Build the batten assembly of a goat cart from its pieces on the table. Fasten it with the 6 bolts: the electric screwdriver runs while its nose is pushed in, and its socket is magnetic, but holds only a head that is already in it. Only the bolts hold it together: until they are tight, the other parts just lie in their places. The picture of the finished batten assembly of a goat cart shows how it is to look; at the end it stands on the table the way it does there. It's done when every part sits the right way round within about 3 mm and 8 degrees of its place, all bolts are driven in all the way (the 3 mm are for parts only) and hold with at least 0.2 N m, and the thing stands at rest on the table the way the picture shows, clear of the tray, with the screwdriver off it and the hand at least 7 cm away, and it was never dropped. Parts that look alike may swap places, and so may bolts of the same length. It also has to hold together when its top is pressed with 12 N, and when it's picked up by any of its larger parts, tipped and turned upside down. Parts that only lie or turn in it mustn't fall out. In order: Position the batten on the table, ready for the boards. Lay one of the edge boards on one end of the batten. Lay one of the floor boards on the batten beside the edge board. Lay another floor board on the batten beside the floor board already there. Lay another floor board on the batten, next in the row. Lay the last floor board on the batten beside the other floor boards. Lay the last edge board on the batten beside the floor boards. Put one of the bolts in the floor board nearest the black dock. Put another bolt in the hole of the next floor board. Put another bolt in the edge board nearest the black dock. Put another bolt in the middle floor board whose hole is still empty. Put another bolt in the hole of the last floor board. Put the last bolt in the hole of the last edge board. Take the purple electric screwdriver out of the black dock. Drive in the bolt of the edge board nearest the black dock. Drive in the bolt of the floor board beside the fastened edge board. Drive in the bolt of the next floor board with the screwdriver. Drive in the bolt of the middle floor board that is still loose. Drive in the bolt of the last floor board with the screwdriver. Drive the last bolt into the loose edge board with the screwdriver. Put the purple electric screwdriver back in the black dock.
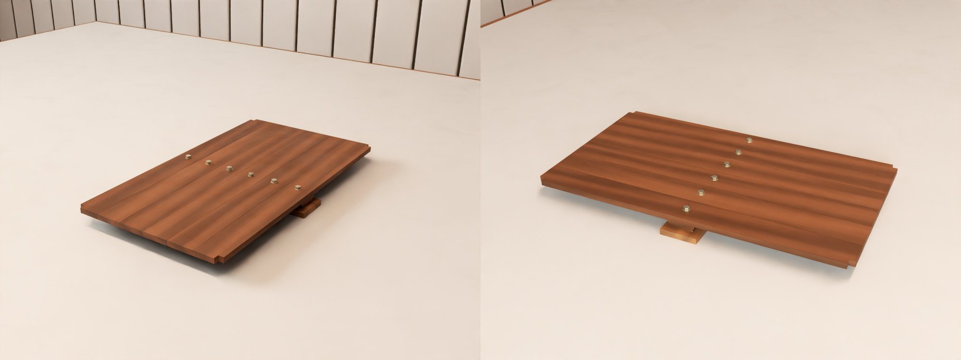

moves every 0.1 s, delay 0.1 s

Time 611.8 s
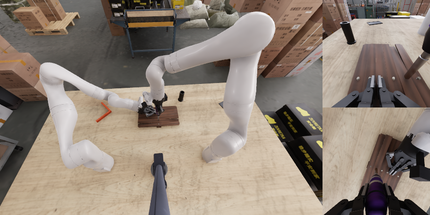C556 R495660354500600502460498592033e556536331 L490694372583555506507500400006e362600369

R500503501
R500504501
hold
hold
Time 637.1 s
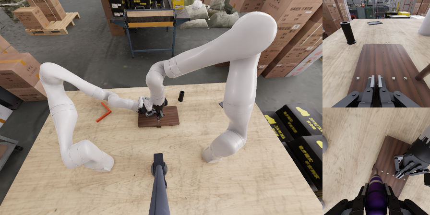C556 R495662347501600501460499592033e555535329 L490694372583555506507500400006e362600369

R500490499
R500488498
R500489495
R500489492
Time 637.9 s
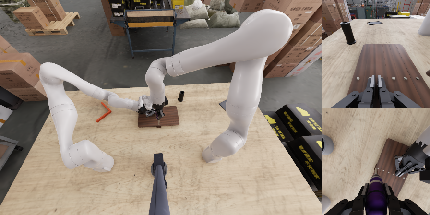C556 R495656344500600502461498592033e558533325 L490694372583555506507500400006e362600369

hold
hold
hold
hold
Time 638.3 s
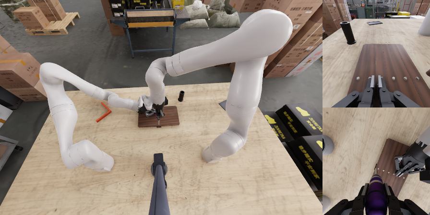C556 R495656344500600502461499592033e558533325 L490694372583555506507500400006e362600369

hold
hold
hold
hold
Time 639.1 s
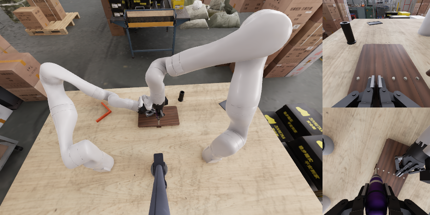C556 R495656344500600502461499592033e558533325 L490694372583555506507500400006e362600369

hold
hold
hold
hold
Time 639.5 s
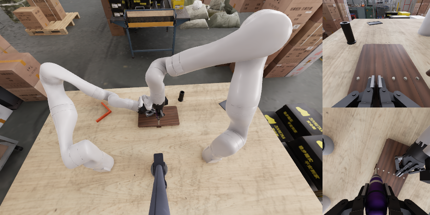C556 R495656344500600502461499592033e558533325 L490694372583555506507500400006e362600369

hold
hold
hold
hold
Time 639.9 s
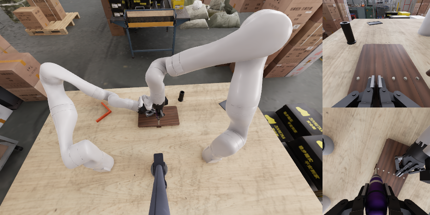C556 R495656344500600502461499592033e558533325 L490694372583555506507500400006e362600369

hold
hold
hold
hold
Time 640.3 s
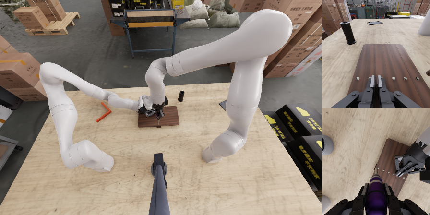C556 R495656344500600502461499592033e558533325 L490694372583555506507500400006e362600369

hold
hold
hold
hold
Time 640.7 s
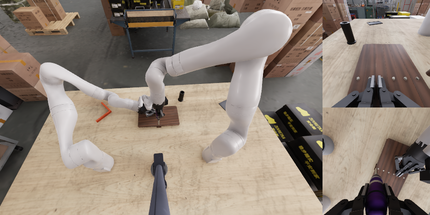C556 R495656344500600502461499592033e558533325 L490694372583555506507500400006e362600369

hold
hold
hold
hold
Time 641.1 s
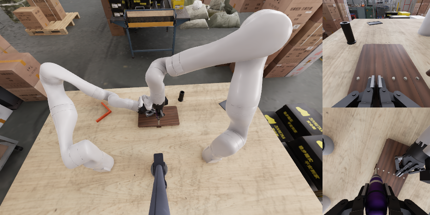C556 R495656344500600502461499592033e558533325 L490694372583555506507500400006e362600369

hold
hold
hold
hold
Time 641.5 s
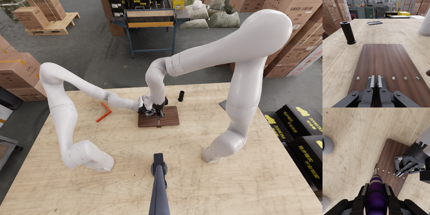C556 R495656344500600502461499592033e558533325 L490694372583555506507500400006e362600369

hold
hold
hold
hold
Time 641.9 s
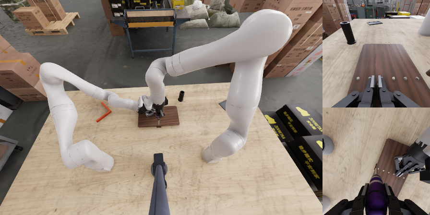C556 R495656344500600502461499592033e558533325 L490694372583555506507500400006e362600369

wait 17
R500498500
R501494500 L499503499
R502488502 L498500499
R505482507 L495494499
R509478514 L490486499500500501540
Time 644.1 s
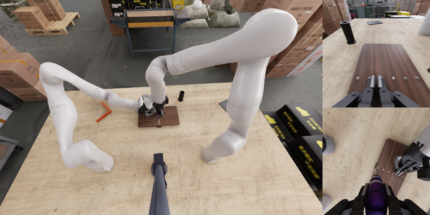C556 R496653345500600502460498592033e559533324 L489693372583556506507500400006e362599369

R516476522 L482479500500500502540
R521476531 L472477500500500503540
R527479537 L462478501500500504540e454500463
R529482541 L456480501499500505540
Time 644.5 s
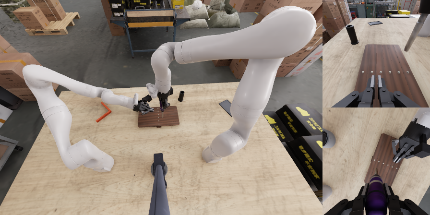C556 R503643355500600502460498592033e565531321 L480685372581559506508500400006e352596360

R531486543 L451481501499500506540
R531487544 L448483501499500507540
R532489543 L447484501499501507538e464506455
R532490544 L448484501499501506500
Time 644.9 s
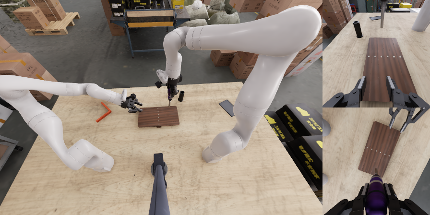C556 R516637373500600502460499592033e571531322 L460677372575566507508500400045e334595342

R532492544 L448484501499501506500
R532493545 L449484501499500507500
R532495544 L454486500499500506500
R531497543 L461489500499501505500
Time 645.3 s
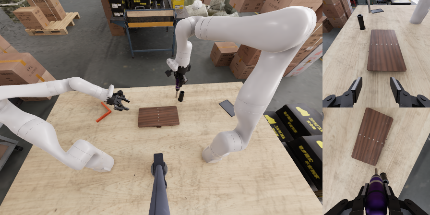C556 R532634393500600501460499592033e575533331 L436670373568573506508501400060e322594320

R527502539 L473492501499501504500
R524506533 L483495501
R517509524 L493498500
R510511515
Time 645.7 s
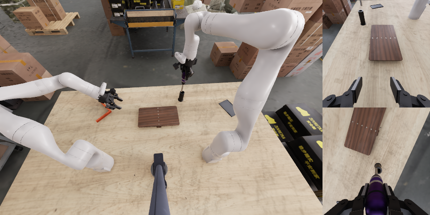C556 R542636407500600501461499592033e578537339 L427668373565576505508500400060e320593315

R505510507
R502507502
R500502500500500500500
R499500500
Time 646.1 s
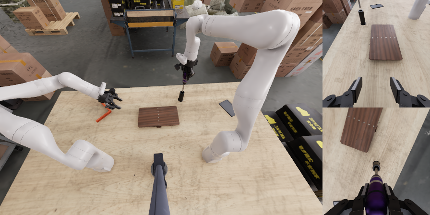C556 R543640409500600501461499592033e578538341 L428668373565576505507500400060e320593315

hold
hold
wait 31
R501502500
R501506500
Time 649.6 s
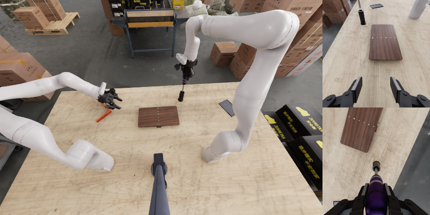C556 R543640409500600501460499592033e578538342 L428668373565576505507500400060e320593315

R501515500
R500524500
R500531501
R500533501
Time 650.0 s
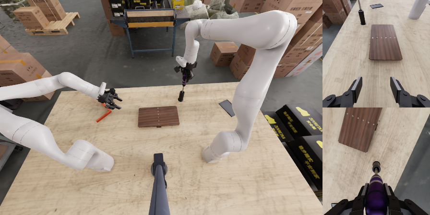C556 R543646409500600501461499592033e578539344 L428668373565576505507500400060e320593315

R500532500
R500530500
R499524500
R500517500
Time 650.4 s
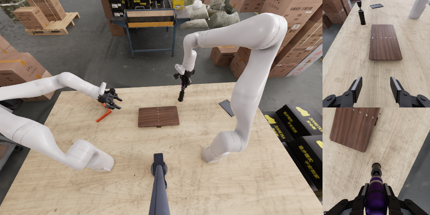C556 R543661409500600501461499592033e578543350 L428668373565576505507500400060e320593315

R500509500
R501506500
hold
hold
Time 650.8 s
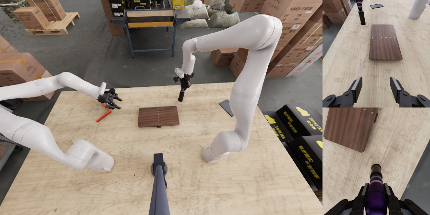C556 R543665409500600501460499592033e577544351 L428668373565576505507500400060e320593315

R500499500
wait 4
R500500500500500500523
hold
hold
hold
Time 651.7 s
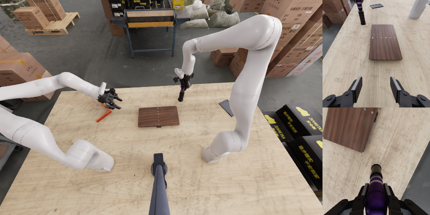C556 R543666409500600501460499592033e577544351 L428668373565576505507500400060e320593315

hold
hold
R500499500
R500494500
